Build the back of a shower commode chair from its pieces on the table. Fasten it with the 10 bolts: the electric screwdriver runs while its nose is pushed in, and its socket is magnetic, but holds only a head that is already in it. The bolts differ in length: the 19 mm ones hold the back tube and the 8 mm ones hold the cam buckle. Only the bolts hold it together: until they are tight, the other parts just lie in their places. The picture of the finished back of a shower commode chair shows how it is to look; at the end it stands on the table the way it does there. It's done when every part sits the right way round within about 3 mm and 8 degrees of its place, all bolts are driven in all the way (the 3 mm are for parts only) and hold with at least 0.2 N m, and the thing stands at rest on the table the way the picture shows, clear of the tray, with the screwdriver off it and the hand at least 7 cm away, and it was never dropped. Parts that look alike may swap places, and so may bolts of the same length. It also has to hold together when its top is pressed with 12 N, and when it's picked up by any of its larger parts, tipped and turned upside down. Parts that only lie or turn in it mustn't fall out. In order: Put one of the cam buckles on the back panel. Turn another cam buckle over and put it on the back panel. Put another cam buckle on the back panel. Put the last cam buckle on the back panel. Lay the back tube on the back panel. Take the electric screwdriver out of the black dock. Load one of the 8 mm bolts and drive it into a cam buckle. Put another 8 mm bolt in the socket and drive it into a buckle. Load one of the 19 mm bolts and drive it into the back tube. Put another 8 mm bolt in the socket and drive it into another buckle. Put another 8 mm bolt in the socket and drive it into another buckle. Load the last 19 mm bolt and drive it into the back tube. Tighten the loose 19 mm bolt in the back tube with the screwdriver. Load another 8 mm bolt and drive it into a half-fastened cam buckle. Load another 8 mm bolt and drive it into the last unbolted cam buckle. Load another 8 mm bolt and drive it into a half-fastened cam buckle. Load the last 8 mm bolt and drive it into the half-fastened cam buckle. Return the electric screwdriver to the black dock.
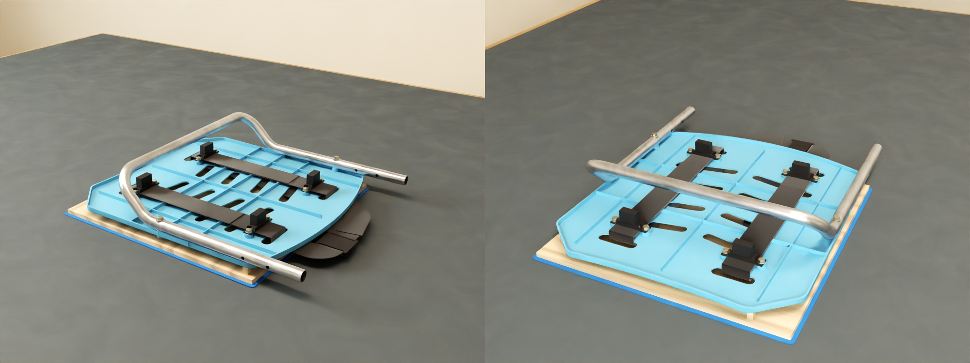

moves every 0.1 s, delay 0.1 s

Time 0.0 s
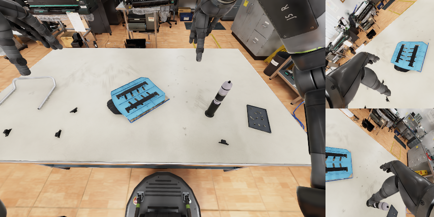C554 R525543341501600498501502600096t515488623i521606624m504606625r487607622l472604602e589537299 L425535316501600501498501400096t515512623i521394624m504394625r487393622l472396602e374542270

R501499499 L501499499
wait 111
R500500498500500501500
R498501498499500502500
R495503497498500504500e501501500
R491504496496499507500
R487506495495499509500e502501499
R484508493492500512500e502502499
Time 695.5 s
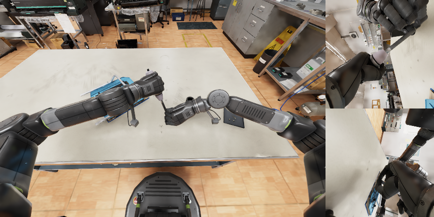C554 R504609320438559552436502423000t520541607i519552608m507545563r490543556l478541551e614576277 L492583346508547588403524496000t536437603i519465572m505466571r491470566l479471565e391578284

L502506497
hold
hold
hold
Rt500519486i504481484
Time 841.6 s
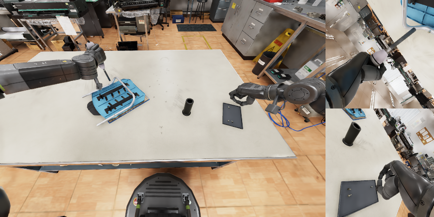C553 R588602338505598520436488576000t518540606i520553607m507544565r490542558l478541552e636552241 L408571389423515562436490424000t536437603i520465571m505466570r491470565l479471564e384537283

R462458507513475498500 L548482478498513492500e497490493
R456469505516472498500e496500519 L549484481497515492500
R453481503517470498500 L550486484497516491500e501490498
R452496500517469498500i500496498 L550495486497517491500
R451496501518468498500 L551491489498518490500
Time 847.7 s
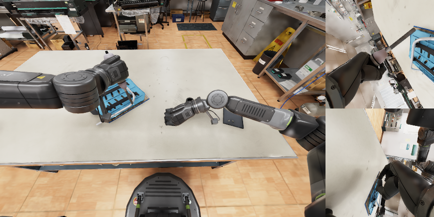C554 R504610321439559552436502423000t517540606i519553608m507544565r490542558l478541552e614572278 L450563343447533578416493446000t536437603i520465571m506466571r491470566l479471564e382527276

R498509501488500485500 Lm500490485l500488483
R498512501485500481500
R498514501483500478500 Li502489486
R498514501483500477500e468482529
R497514501482500477500
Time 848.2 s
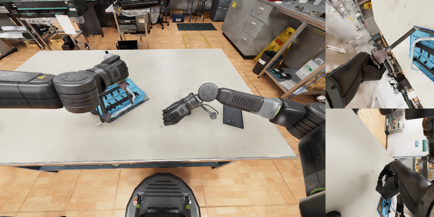C554 R504616321458583536437502423000t517540606i519553608m507544565r490542558l478541552e603566290 L450563343447533578416493446000t536437603i520465571m506466571r491470566l479471564e382527276

R496514501483500478500
R497516500484500480500
R498515501487500483500 Ll499488483
R499512500492500490500e478498511
R500508500
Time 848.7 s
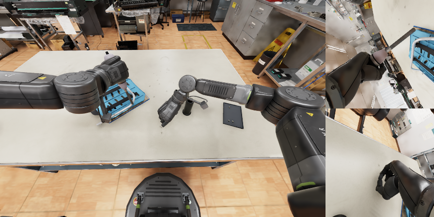C554 R504625321488599512438502422000t517540606i519553608m507544565r490542558l478541552e588563300 L450564343447533578416493446000t536437603i520464571m506466571r491469566l479471564e382527276

R501503499499500499500t500501500i500499499
R501501499t500499500i500501500 Lm499490485
R500499499500500500500t500498500i500502500
Rt500497500i500502500 Lr499487488
R500499499t500497500i499504500m500499503r500500502l500499502
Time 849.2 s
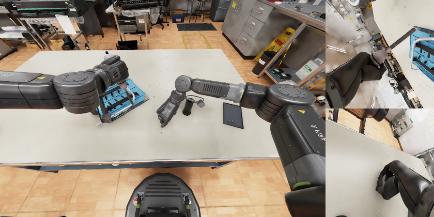C554 R504626321490599510438502422000t517539606i519554608m507544565r490542558l478541552e587563301 L450564343447533578416493446000t536437603i520464571m505466571r491469566l479471564e382527276

Rm500500506l500500503 Li501490485m500490485
Rm500500506r500499506l500500503
R501499499m500500505l500500503
Rr500499504 Ll498489483
R500498500m499500502l500500502
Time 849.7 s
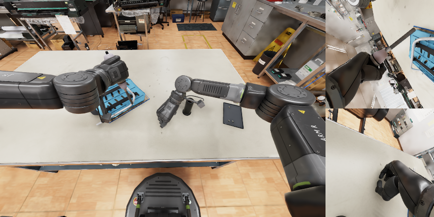C554 R504626321490599511438502422000t517537606i518558608m507543572r490541563l478541556e587563301 L450564343447533578416493446000t536437603i520465571m505466571r491470565l479471564e382527276

R496492502m499500502r500500502
R492486506
R489485509l500499501 Lr498487489
R488489510
R491494507 Ll500488484
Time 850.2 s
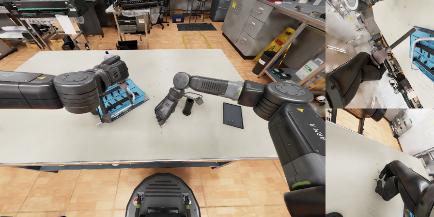C554 R502623323490599511438502422000t517536606i518558608m506543574r490541566l478541558e584562302 L450564343447533578416493446000t536437603i520465571m505466571r491470565l478471564e382527276

Rl501499501
hold
Lm501490485
hold
Lr498487488l499489483
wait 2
Li501489486m500490485
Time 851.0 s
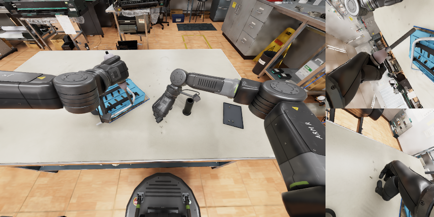C554 R499622325490599511438502422000t517536606i518558608m506543574r490541566l479539559e581561303 L450564343447533578416493446000t536437603i519464571m506466570r491470565l478471564e382527276

hold
hold
Lr499487488
hold
hold
R501498499
hold
Ll500489482
Li502490485
Lm499489486
Lm499489487
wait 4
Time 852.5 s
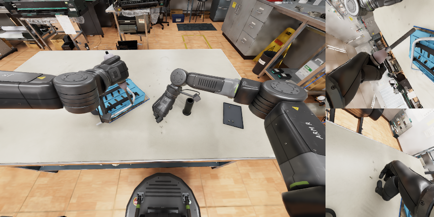C554 R500622325490599511438502422000t517536606i518558608m506543574r490541566l479539559e582561303 L450564343447533578416493446000t536437603i520464571m505466571r491470565l479471564e382527276

Lr498487488
Lm500489486
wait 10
Lm501490486
hold
hold
hold
hold
Lm500490485
hold
hold
Li501489486
hold
hold
hold
hold
Lm499489487
Ll499489483
hold
Li501490485
hold
hold
hold
hold
hold
Lm500488488
Li502490485r499487489
hold
hold
hold
Ll500488482
hold
Lm500490486
hold
Lr498487488
hold
hold
hold
Ll499489482
Lm500490485
Li501490485
hold
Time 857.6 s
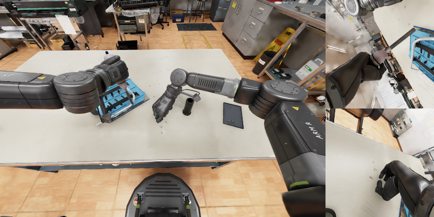C554 R500622325490599511438502422000t517536606i518558608m506543574r490541566l479539559e582561303 L450564343447533578416493446000t536437603i520465571m505465571r491470565l479471564e382527276

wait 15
Lm500490485
hold
hold
hold
Lr499487488
hold
hold
hold
hold
hold
hold
Lm500489487r498487488
hold
hold
hold
hold
hold
hold
Lm500488488
hold
hold
hold
hold
Ll500488483
hold
hold
hold
hold
Lm499490486
hold
hold
hold
Ll499489483
hold
hold
Lm500490485
hold
Li502489486
hold
hold
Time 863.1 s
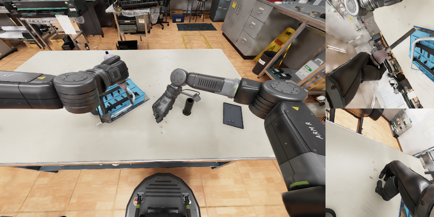C554 R500622325490599511438502422000t517536606i518558608m506543574r490541566l479539559e582561303 L450564343447533578416493446000t536437603i520464571m505466570r491470565l479471564e382527276

Lm500489486
hold
hold
Lm500489487
hold
hold
hold
hold
hold
Li501490485l499489482
hold
Lm500488488
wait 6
Lr499487488
hold
Ll500488482
hold
Lm500490486
hold
R503501496499501499500
R507503493497503498500 Lr498487488
R511506490495505497500
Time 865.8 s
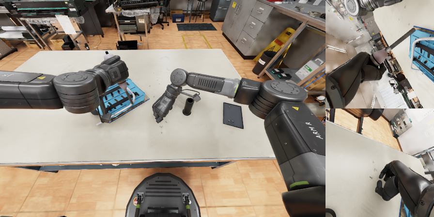C554 R500622324491599510437502422000t517536606i518558608m506543574r490541566l479539559e582562303 L450564343447533578416493446000t536437603i520464571m506465571r491470565l479471564e382527276

R513507490494506497500
R510507492495505497500
R505506495 Li502490485
R501505497 Lm500490485
R501504499
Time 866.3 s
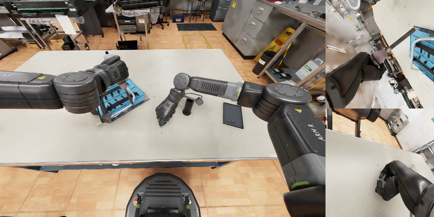C554 R504625321495600503432499427000t517536606i518558608m506543574r490541566l479539559e585563301 L450564343447533578416493446000t536437603i520464571m506465571r491470565l479471564e382527276

R501503499e499499501
R501502499
R501501499
Lm499489487
Li501490485l499489483
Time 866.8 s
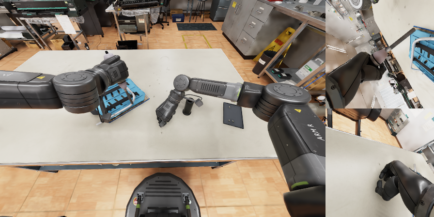C554 R504627320495600503432499427000t517536606i518558607m506543574r490541566l479539559e585563301 L450563343447533578416493446000t536437603i520464571m505466570r491470565l479471564e382527276

Rt501499500
hold
Ri500500501
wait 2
Lm500488488
Rt499504500i500495500
hold
Rt500504500i501495500
Rt500503500i500496500
Rt500503500i500497500
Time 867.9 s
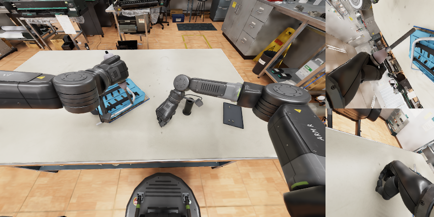C554 R504627320495600503432499427000t517540606i519554608m506543574r490541566l479539559e585563301 L450563343447533578416493446000t536437603i520464571m505466570r491470565l478471564e382527276

Rt500499500i499500500
R501499500t501501499i501498499m500501499r500500499
R500498500t501502498i501496498m500500497r500500497l500500497 Ll499489482
R500495499t501503498l501500497
R500492499t500503498m500500497r500500497
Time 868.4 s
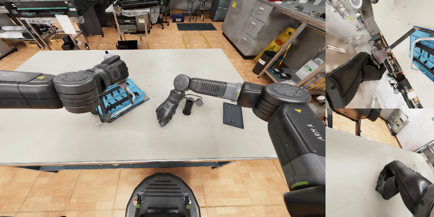C554 R504627321495600503432499427000t518540606i519553608m506544573r490541565l479539558e585563301 L450563343447533578416493446000t536437603i520464571m505465571r491470565l478471564e382527276

R501492499m500500497r500500497l501501498
Rm500500497l500500498
Rm500500497r500500497l500500498
R500499499m500500497l500500498
Rm500500497r500501498l500501498 Lm500490486
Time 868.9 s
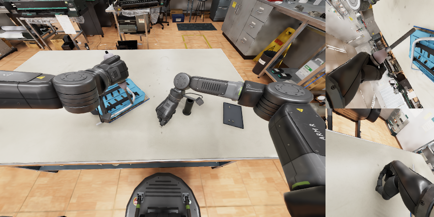C554 R504625320495600503432499427000t518540606i519552608m506543568r490540561l479539555e585562301 L450563343447533578416493446000t536437603i520464571m505465571r491470565l478471564e382527276

Rm500501498r500501498
Rm500501498l500501499
Rr500501499 Ll500488482
hold
Rr500501499
hold
hold
Lm500490485
hold
hold
hold
Lm500489487
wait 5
Lm500488488
L501498499
R501496499501500501500 L504497506500502498500e501498500
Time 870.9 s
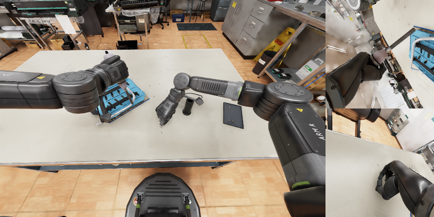C554 R504625320495600503432499427000t518540606i519552608m506544564r490542557l478541552e585562301 L450563343447533578416493446000t536437603i520464571m506466570r491470565l479471564e382527276

R501494499502500502500 L508497515499505496500
R502490498506499506500 L514496524499508494500l499489483
R503488498509499510500 L520497530499511493500m499488488
R504486497513499514500 L528499528500514491500
R504486497515499517500 L534502522500517490500e505509510
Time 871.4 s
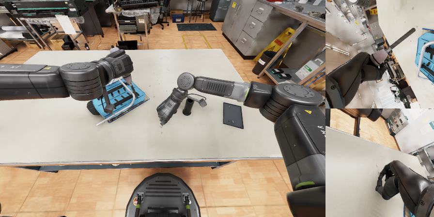C554 R504621321487598512433499426000t518540606i519552608m506544564r490542557l478541552e589562300 L456563353458536583410499456000t536437603i520464571m505466570r491469565l478471564e383528277

R504487497516498518500 L539506511499518489500
R503487497517498518500 L542508502499518490500
R503489497517498518500 L542513493499517490500
R504489498517498519500 L540514486500516491500
R504489498516498519500e526515477 L537515480500513492500e506520511
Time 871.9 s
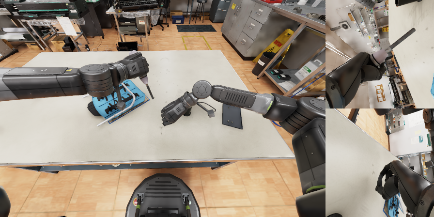C553 R504617322459584536435501424000t518540606i519552608m506544564r490542557l478541552e603566291 L475569357488541590403514481000t536437603i520464571m505466570r491469565l478471564e386535284

R503489498516499518500 L534515475499511493500
R502490498514499516500 L528516476499508495500m500488488
R501492498512499513500 L521515480500506496500
R500495499508499508500 L514515486
R500498499 L508513491i502490485l499489482
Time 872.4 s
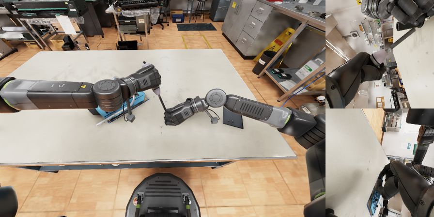C554 R504610321439561551436501423000t518540606i519552608m506544564r490542557l478541552e613572280 L489576347505541591403522495000t536437603i520464571m505466570r491469565l478471564e388543288

L504508495
L502503497
hold
R500498499
hold
Lm500488489
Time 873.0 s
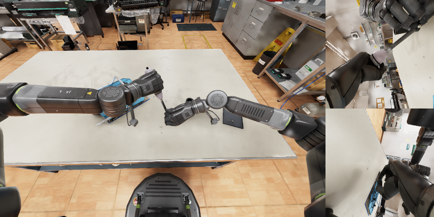C554 R504610322438559552436502423000t518540606i519552608m506544564r490542557l478541552e614573278 L491579346506541591403523496000t536437603i520464571m505466570r491470565l478471564e390547289

L500498499499500500500
Li501490485
hold
Ll500488482
hold
Lr499487488
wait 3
L499499499
L500501499
Rt501503499 L500503498499501501500
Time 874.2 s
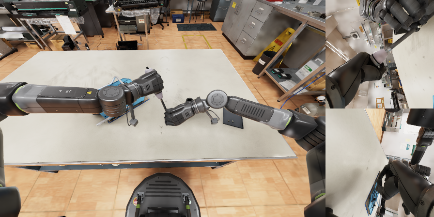C554 R504610322438559552436502423000t518540606i519552608m506544564r490542557l478541552e614573279 L491579346506541591403523496000t536437603i520464571m506466570r491469565l479471564e390547289

L501504497
Ri500496498 L501503497
L501502497r498487488
L501501498
L501501498
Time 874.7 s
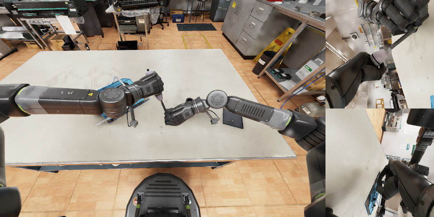C554 R504610322438559552436502423000t518540606i519552608m506544564r490542557l478541552e614573279 L491581345506542591402522496000t536437603i520464571m506466570r491469565l479471564e390548289

L501501499
Ll499489482
hold
Rt499503498
hold
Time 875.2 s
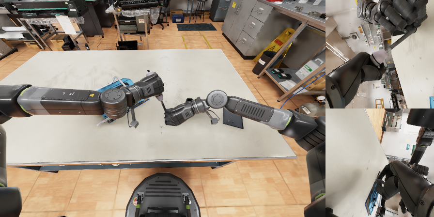C554 R504610322438559552436502423000t519539606i519552608m506544564r490542557l478541552e614573278 L491582345506542591402522497000t536437603i520464571m506466570r491469565l478471564e390549290

hold
Lm499488488
hold
hold
hold
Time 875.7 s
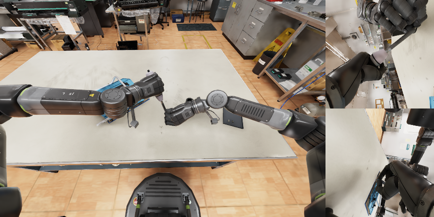C554 R504610322438559552436502423000t518539606i519552608m506544564r490542557l478541552e614573278 L491582345506542591402522496000t536437603i520464571m505466570r491469565l478471564e390549290

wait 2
Lm500488488
Rt500509495i502491494m500500502r500500501l500500501
Rt502516490i504485489
Rt503521485i505481484m501500500r500501500l501500500 L501501500498500500500
Rm500501498r500501499l501501499 L501505502496501499500e501499501
Rt503521485r500501498 L501509503494501498500
Rt502521485l500500499 L501511503494502497500
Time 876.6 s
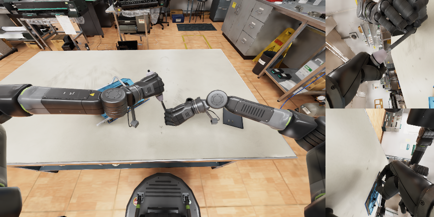C554 R504610321439559552436502423000t519540606i519552608m506545564r490543557l479542552e614573278 L492583346507545589403523497000t536437603i520464571m505466570r491469565l478471564e390549290

Ri505480484m500500499l500500499 L501510500495501498500
L502508498
L502506497
hold
R499497501i505480483 L501502497
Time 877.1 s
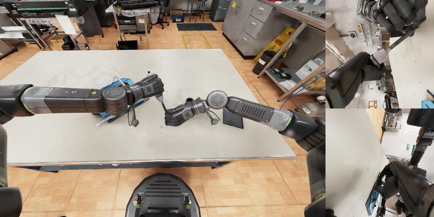C554 R504610321438559552436502423000t520541607i519552608m506545563r490543556l478542551e614573278 L492587347509550586403525496000t536437603i520464571m505466570r491470565l478471564e390550290

hold
hold
hold
hold
Li502490485
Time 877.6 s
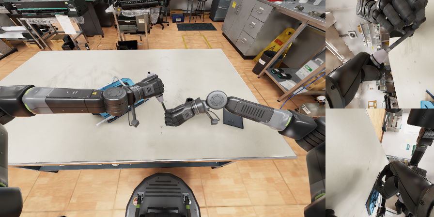C554 R504611321439559552436502423000t519541606i519552608m506545563r490543556l478542551e614573278 L492587347509550586403525496000t536437603i520464571m505466570r491470565l478471564e390550290

Rt501520485 Lr499487488
Rt500512493i503488492 L500499498
Rt500501499i500499499 L499495499
Rt500499500i500501500 L498491500
Rt500498500i500502500 L498489499502500501500e499492499
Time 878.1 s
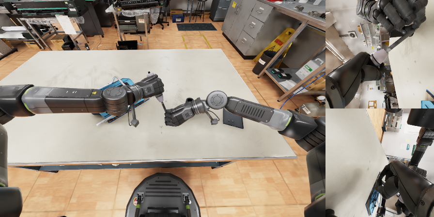C554 R504610321439559552436502423000t519541606i519552608m506545563r490543556l478542551e614573278 L492586347509550586403525496000t536437603i520464571m505466570r491469565l478471564e390549290

Rt500497500i500502500 L497488498503499501500
Rt500497500i500503500 L496487497503498502500
Rt500497500i499504500 L494486497502494503500m500488489
Ri500504500m500499503r500499502l500499501 L492485497499488506500i501490485
Rt499499500i500502500m500499507r500500504l501497503 L490484496498483508500e516473510
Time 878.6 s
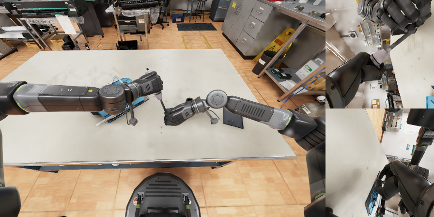C554 R504610322439559552436502423000t519537606i519556608m506545563r490543556l478542551e614573278 L490582347505547588403522494000t536437603i520464571m505466570r491469565l478471564e390546289

Rt499499500m500498507r500499504l500498505 L489482495497480509500
Rm500500506l500499503 L488481493498479509500
Rm500500505r500497504l500500502 L488482492497479508500
Rt499500500m500500502r500498504l500500502 L490485492497482507500r498487488l500488482
Rm500500502r500499504 L495490495
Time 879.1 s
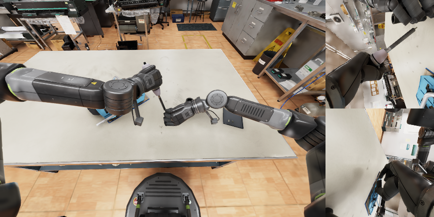C554 R504610322438559552436502423000t518536606i519558608m506543572r490541561l478539555e614573279 L484575345473548584407509465000t536437603i520464571m506466570r491469565l478471564e398535294

Rl500500502 Lm500488488e508492503
Rr500500502e500499500
Rl501500502 Le502499500
hold
hold
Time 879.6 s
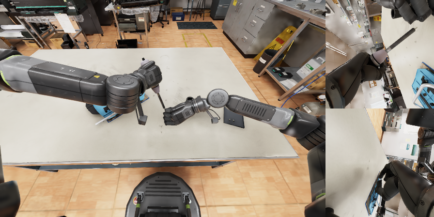C554 R504609322438559553436502423000t517536606i519558608m506543574r490540566l479539559e614573278 L482572343464548580410505457000t536437603i520464571m506466570r491469565l479471564e402531295

hold
L499498500500499499500
L499498499
hold
hold
